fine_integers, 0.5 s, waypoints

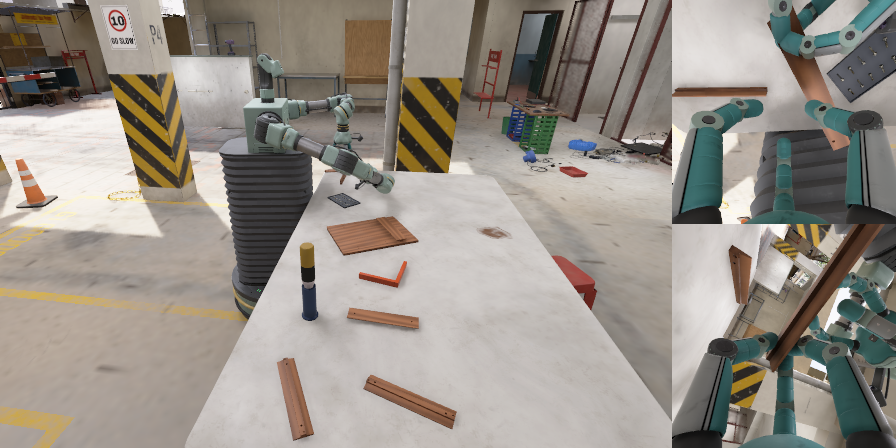R 459 4 110, -46 89 1, 0 -1 100, 3, tips 0 -16 145, 4 5 141, -5 5 142. L 380 24 152, 0 0 -100, 29 -96 0, 52, tips 0 34 146, 30 -17 147, -30 -17 146. Base. Camera 299 -1728 702, 2 88 -47, 100 -3 0
45942,379,11021,4755,-19489,-19681,347,0,-1560,14487,431,531,14089,-478,478,14151,38021,2414,15210,31041,4668,-48,5246,0,3425,14633,2966,-1707,14662,-2959,-1719,14636,0,0,0

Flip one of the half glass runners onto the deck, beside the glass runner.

45927,367,10988,4749,-19511,-19670,0,0,-131,13676,-625,-336,13286,710,-433,13234,38386,-1353,15827,31040,4603,-46,5301,0,3497,14663,3001,-1683,14675,-2972,-1771,14667,2,20,3
